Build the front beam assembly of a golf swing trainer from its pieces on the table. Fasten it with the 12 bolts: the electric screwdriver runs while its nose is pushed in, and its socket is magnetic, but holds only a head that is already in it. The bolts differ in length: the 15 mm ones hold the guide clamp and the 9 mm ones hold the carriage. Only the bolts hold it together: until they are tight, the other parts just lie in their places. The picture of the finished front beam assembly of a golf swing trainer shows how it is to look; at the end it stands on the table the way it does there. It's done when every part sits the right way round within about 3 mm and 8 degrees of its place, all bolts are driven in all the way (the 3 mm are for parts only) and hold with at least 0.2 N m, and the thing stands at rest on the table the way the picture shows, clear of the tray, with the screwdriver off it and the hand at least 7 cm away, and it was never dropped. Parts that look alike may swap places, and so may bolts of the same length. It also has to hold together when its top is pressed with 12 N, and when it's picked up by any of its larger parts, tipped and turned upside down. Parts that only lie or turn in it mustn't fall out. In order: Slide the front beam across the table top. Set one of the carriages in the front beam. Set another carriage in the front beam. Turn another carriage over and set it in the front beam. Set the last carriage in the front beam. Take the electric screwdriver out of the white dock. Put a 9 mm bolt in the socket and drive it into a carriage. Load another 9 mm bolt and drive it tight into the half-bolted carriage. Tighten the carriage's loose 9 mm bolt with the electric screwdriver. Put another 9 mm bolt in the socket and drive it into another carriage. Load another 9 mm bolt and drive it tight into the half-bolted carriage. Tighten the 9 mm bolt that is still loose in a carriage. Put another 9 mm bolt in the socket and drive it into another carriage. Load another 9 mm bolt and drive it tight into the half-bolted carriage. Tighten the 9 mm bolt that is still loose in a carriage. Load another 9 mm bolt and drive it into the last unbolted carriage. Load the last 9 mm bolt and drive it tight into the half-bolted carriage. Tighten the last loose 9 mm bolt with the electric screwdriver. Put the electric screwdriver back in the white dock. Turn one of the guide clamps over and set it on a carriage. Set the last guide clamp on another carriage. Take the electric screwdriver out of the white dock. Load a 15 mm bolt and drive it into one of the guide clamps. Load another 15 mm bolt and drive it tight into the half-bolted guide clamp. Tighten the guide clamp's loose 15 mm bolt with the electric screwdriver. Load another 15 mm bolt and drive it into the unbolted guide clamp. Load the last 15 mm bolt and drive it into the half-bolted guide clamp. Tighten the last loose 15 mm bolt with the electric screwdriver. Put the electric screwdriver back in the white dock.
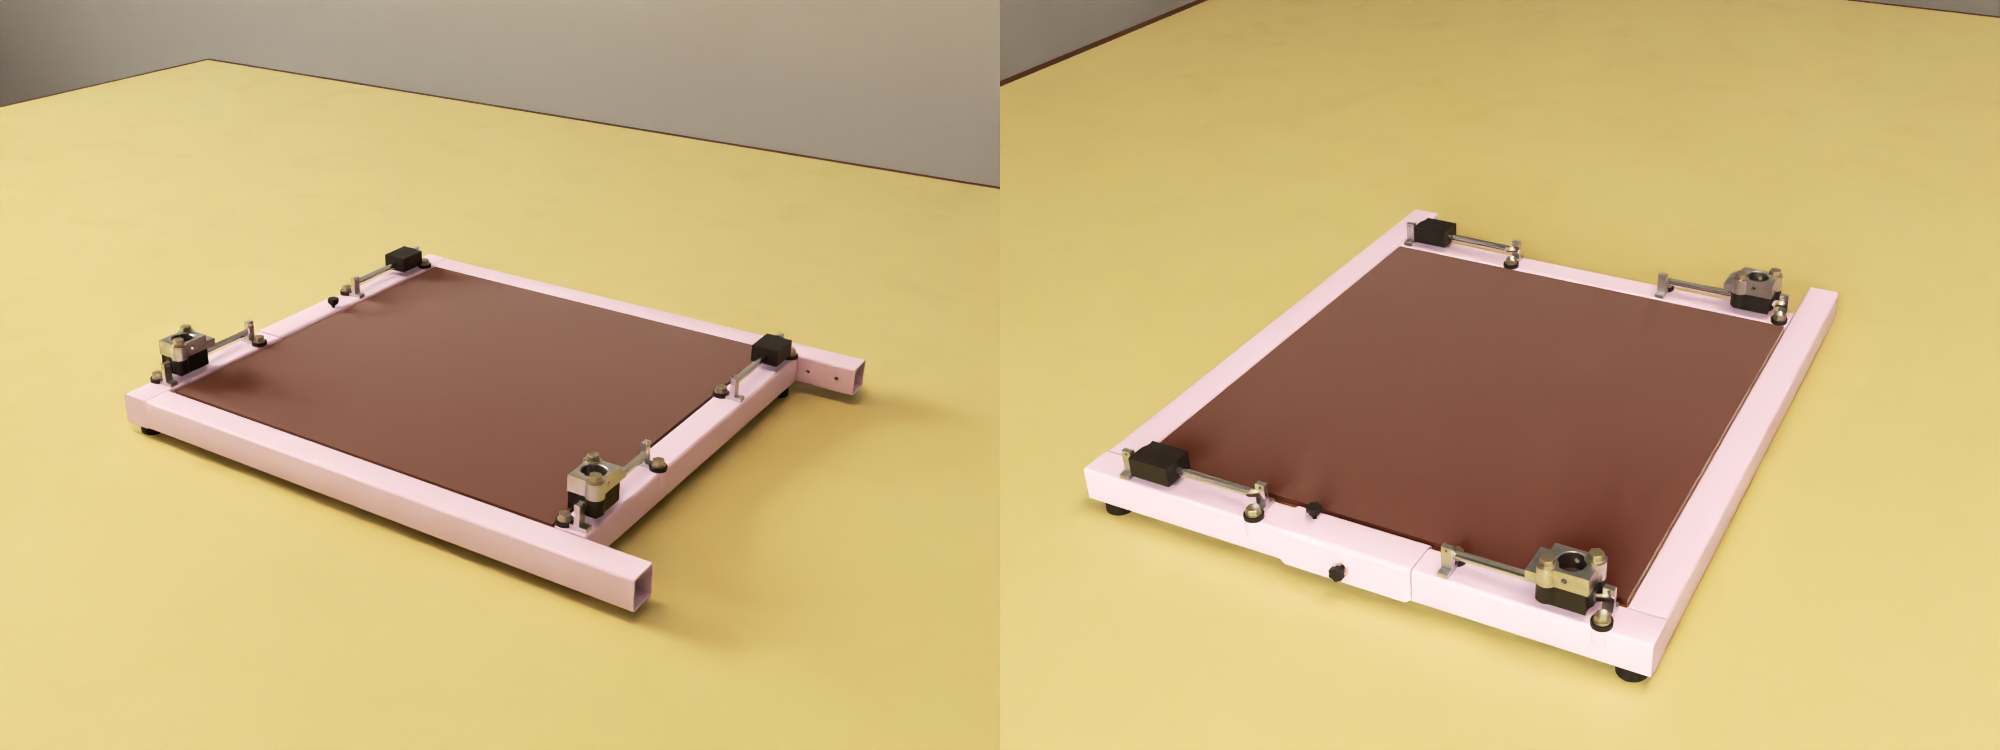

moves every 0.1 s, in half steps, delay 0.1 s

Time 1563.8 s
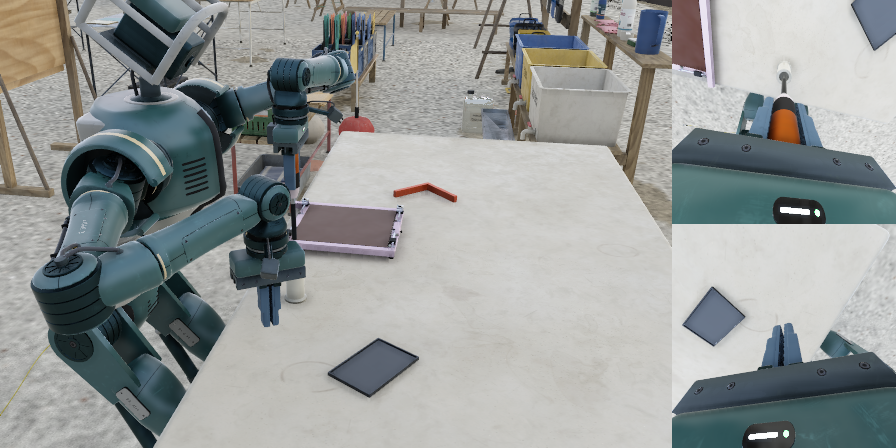C523 R475646487500600500408500462003e420604438 L480617567500600500485500401030e499574639

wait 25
L500500500
L500506500
L500516500
L500528500
L499542502
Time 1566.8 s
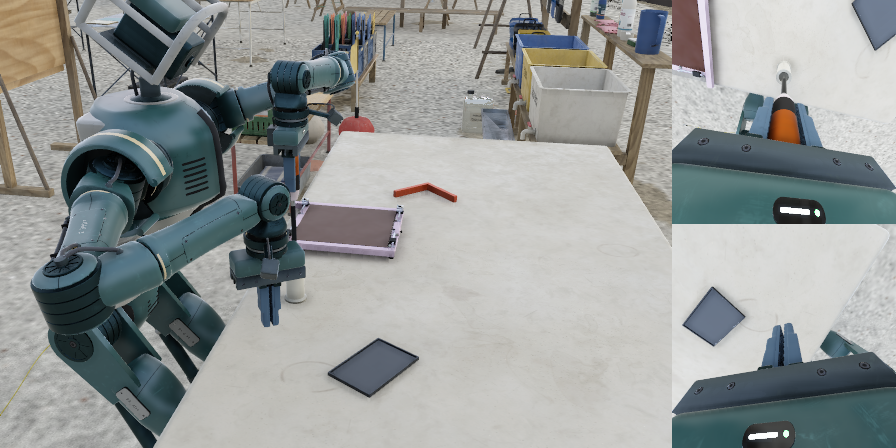C523 R475646487500600500408500462003e420604438 L480620567500600500485500401030e499576639

L498556504
L497564501
L498570499
L499566497
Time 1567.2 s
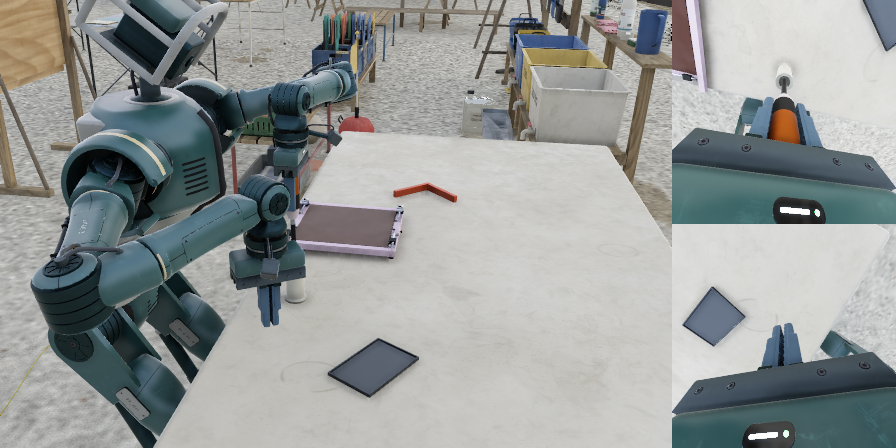C523 R475646487500600500408500462003e420604438 L479632568500600500485500401030e501583639

L501558498
L500546500
L500534500
L502520501
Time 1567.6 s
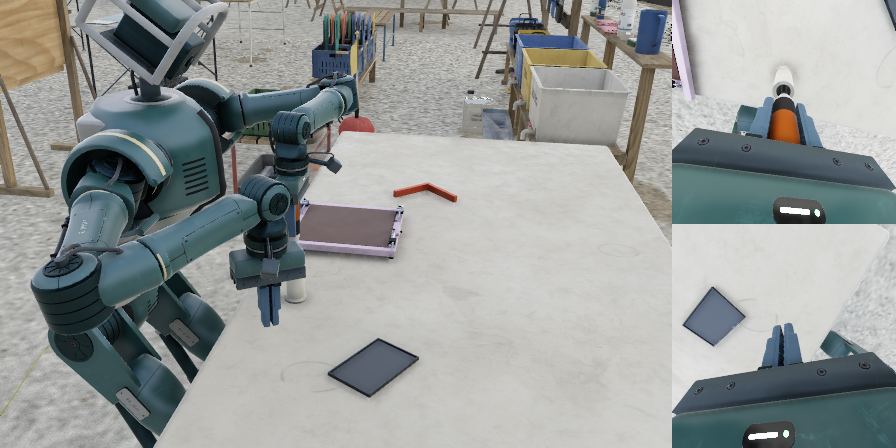C523 R475646487500600500408500462003e420604438 L479644567500600500485500401030e502589639

L500510500
L499504502
hold
L500500500
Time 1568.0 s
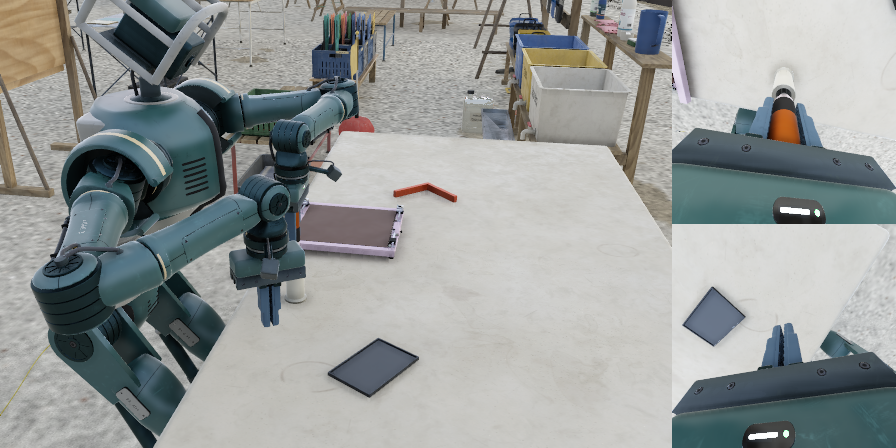C523 R475646487500600500408500462003e420604438 L479647568500600500485500401030e502590639

hold
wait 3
L500502500
L502506501
hold
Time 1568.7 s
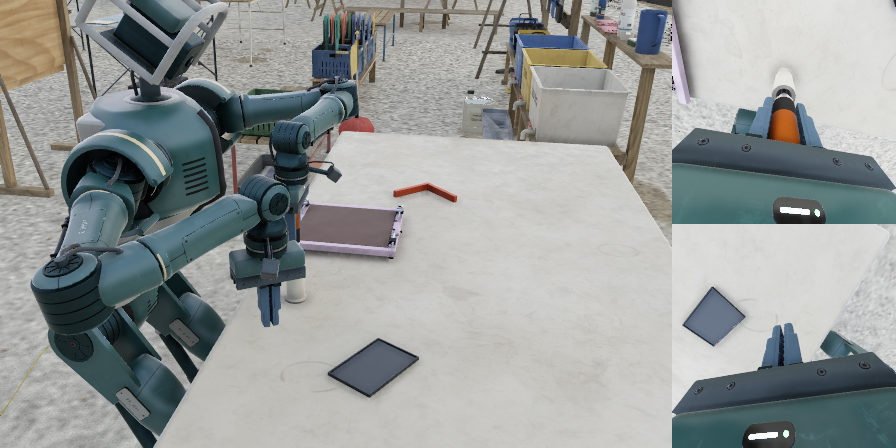C523 R475646487500600500408500462003e420604438 L480648568500600500485500401030e502591639

L500502500
L500502500
L500504500
hold
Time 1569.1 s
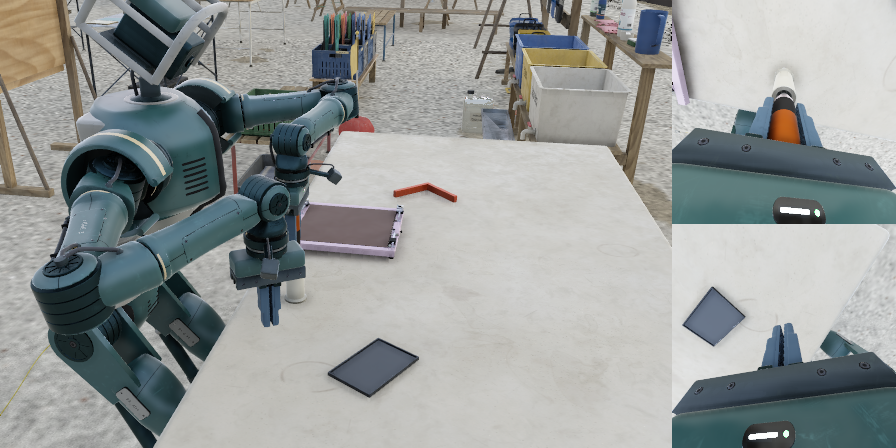C523 R475646487500600500408500462003e420604438 L480649568500600500485500401030e502591639

L500502500
L500502500
L500504500
hold
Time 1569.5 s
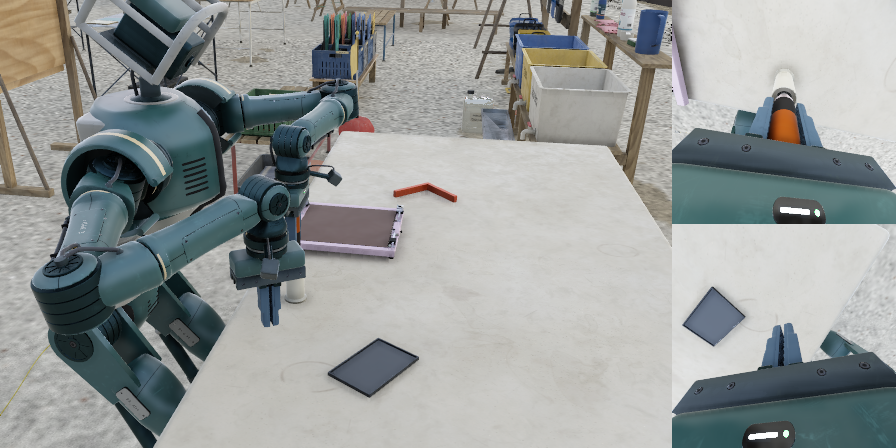C523 R475646487500600500408500462003e420604438 L480650568500600500485500401030e502592639

L498502499
hold
hold
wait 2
Le502522501
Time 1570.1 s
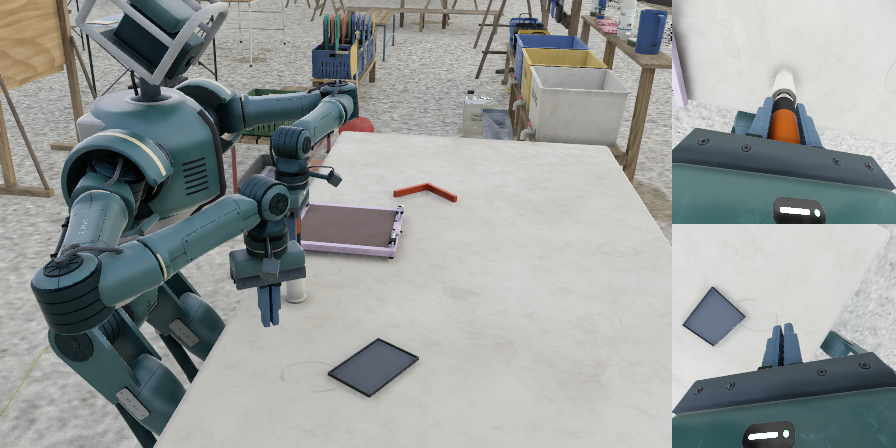C523 R475646487500600500408500462003e420604438 L480650568500600500485500401030e503592639

hold
L500500500
L500502500
hold
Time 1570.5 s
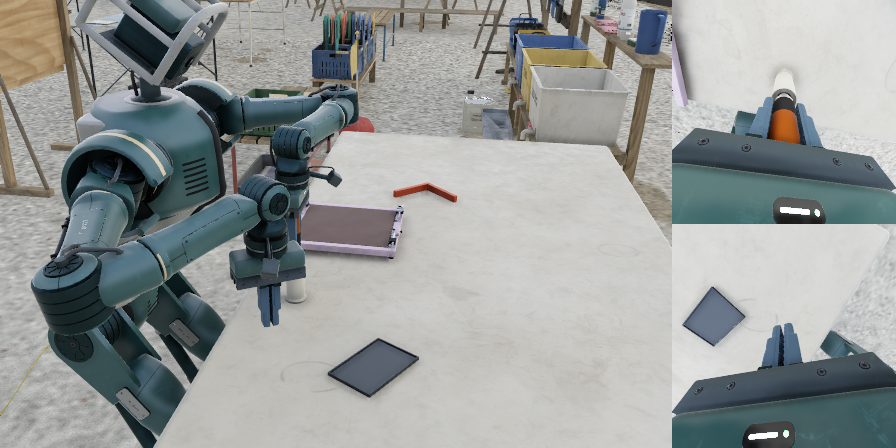C523 R475646487500600500408500462003e420604438 L480650568500600500485500401030e503594639

hold
L499500502
hold
L499502502
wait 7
Le501520498
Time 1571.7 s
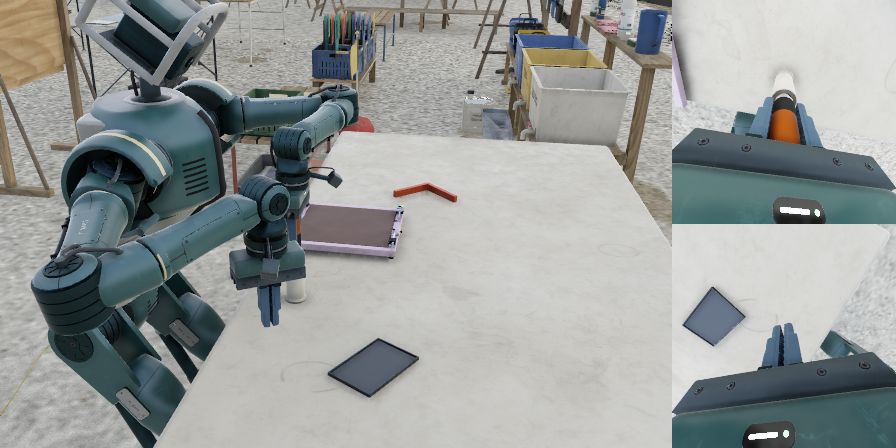C523 R475646487500600500408500462003e420604438 L480650568500600500485500401030e503595639

hold
hold
L497502501500500500528
hold
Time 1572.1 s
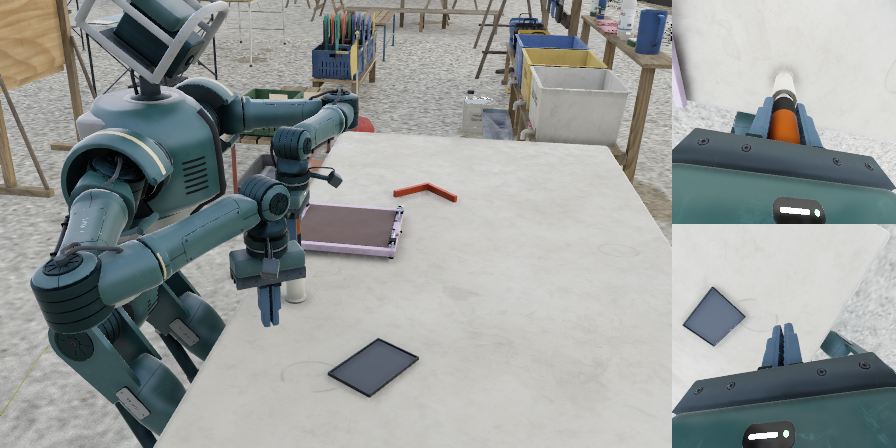C523 R475646487501600500408500462003e420604438 L480650568500600500485500401030e503597639

hold
hold
L500502500
hold
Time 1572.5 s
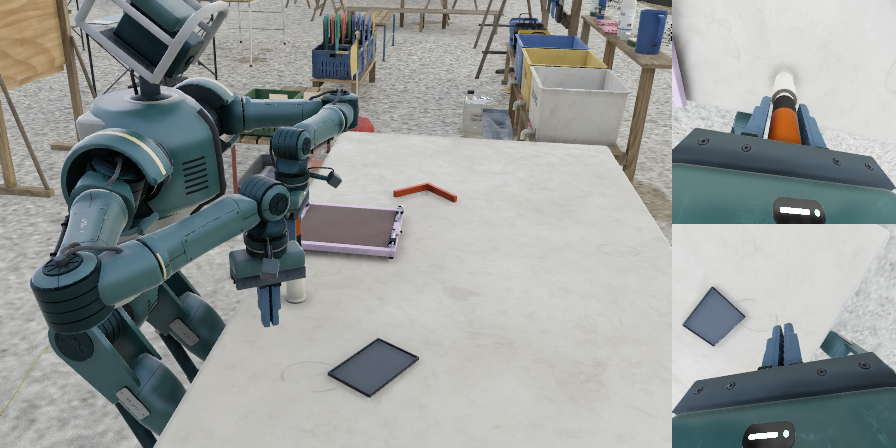C523 R475646487500600500408500462003e420604438 L480651568500600500485500401051e503597639

hold
hold
hold
L500492500
L500484500
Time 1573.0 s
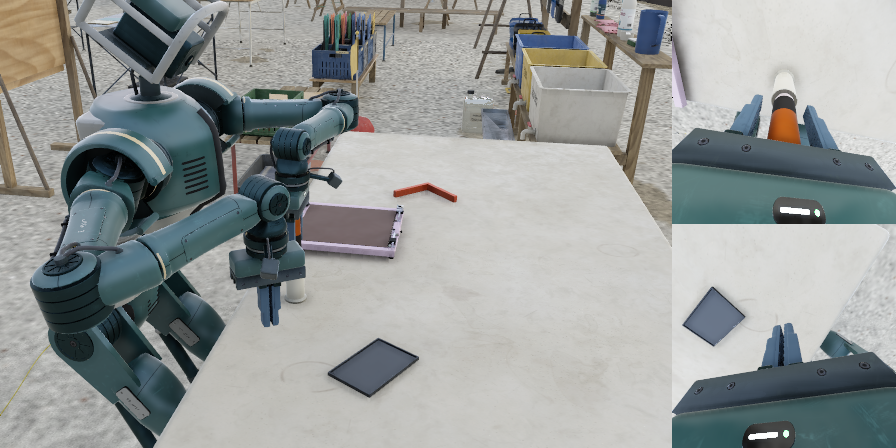C523 R475646487500600500408500462003e420604438 L480651568500600500485500401058e503597639

L500474500
L501464503
L503450504
L503444504
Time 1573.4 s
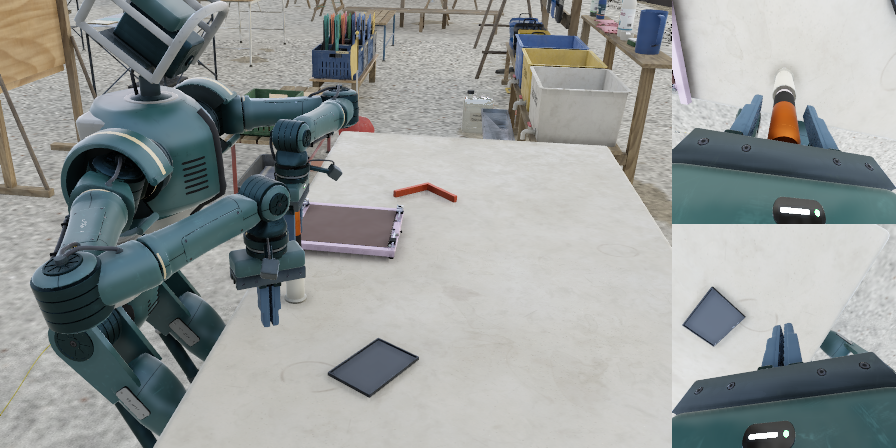C523 R475646487500600500408500462003e420604438 L480644568500600500485500401058e503593640

L502442501
L500444500
L499448497
L500454496
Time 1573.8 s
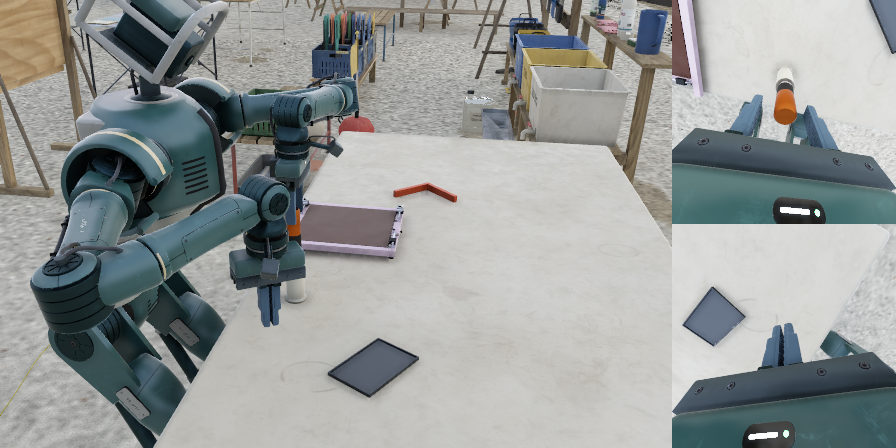C523 R475646487500600500408500462003e420604438 L480632568500600500485500401058e502586639

L499468497
L498480499
hold
hold
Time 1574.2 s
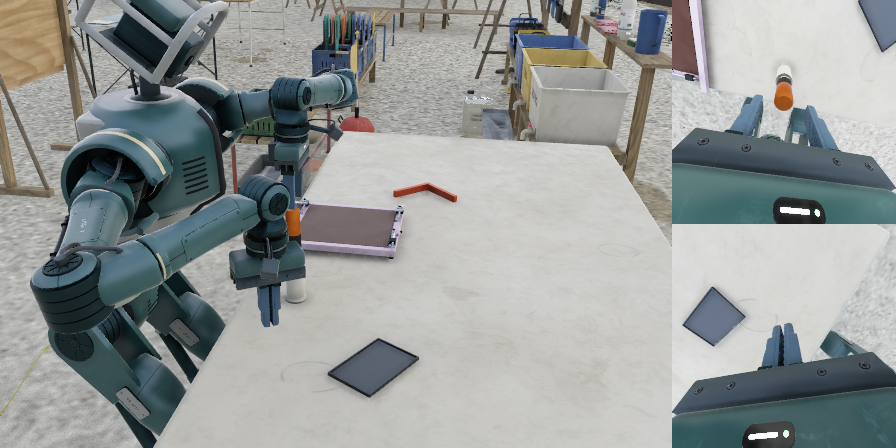C523 R475646487500600500408500462003e420604438 L480625568500600500485500401058e502584638

L500500500
hold
hold
hold
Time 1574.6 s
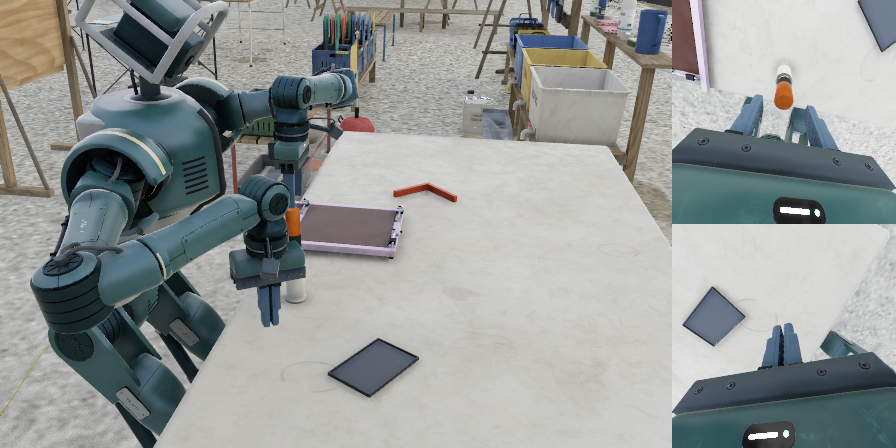C523 R475646487500600500408500462003e420604438 L480625568500600500485500401058e502584638

hold
hold
hold
hold
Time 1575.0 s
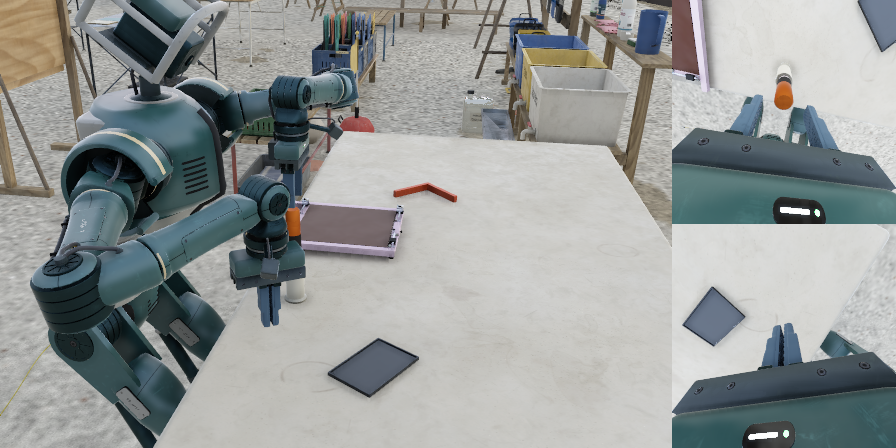C523 R475646487500600500408500462003e420604438 L480625568500600500485500401058e502584638

done
